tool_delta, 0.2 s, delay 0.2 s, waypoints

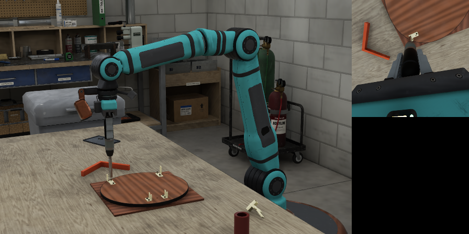R -234 454 1700, -1 100 0, 24 0 -97, 31. Camera 644, 0 23 97, 100 2 0

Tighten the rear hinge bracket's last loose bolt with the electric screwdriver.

R500501504499499500469
